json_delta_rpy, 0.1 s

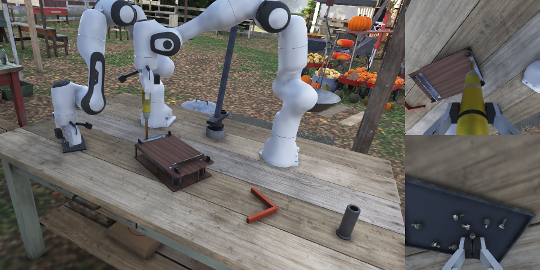R 511 -501 16, 0 0 -100, 33 95 0, 2. L 376 -169 289, 0 1 -100, -72 -70 -1, 34. Camera 1263 511 648, -82 -38 -43, -45 89 8

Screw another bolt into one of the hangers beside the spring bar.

{"right": {"position": {"x": 0.0, "y": 0.3, "z": 4.9}, "grip": 0.00}, "left": {"position": {"x": -0.1, "y": 0.0, "z": 1.9}, "grip": 0.00}}
